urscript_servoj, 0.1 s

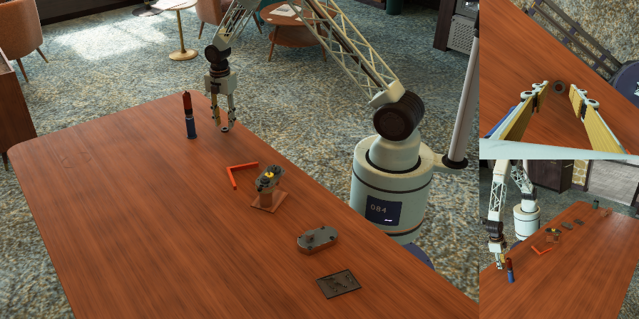R joints 101 42 103 0 36 83, -122 -759 48, 0 0 -100, 8 100 0, 56. Torso joints 21. Base. Camera 1588 122 1161, -74 -36 -57, -39 92 -6
servoj([1.7682, 0.7291, 1.7953, 0.0011, 0.6200, 1.4553])
rq_move(174)
set_torso([0.021])
set_base([0.000, 0.000, 0.0000])

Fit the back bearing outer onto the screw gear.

servoj([1.7681, 0.7386, 1.7992, 0.0011, 0.6062, 1.4553])
rq_move(173)
